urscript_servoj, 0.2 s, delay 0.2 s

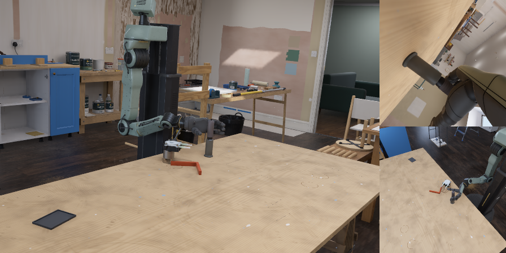R joints -87 -12 126 42 -30 -128, 56 536 135, 34 94 0, -94 34 0, 115, tips 19 -13 147, 27 125 149, 5 126 150, -16 127 146. Torso joints 505. Base. Camera 1710 1706 615, -76 -61 -22, -63 77 7
servoj([-1.5220, -0.2146, 2.1925, 0.7406, -0.5284, -2.2362])
rq_move(0)
set_thumb([0.019, -0.013, 0.147])
set_index([0.027, 0.125, 0.149])
set_middle([0.005, 0.126, 0.150])
set_ring([-0.016, 0.127, 0.146])
set_torso([0.505])
set_base([0.000, 0.000, 0.0000])

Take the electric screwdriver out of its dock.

servoj([-1.4888, -0.1389, 2.1230, 0.7818, -0.5547, -2.2682])
set_thumb([0.020, -0.013, 0.148])
set_middle([0.005, 0.125, 0.150])
set_ring([-0.016, 0.126, 0.145])
set_base([0.000, 0.000, 0.0004])
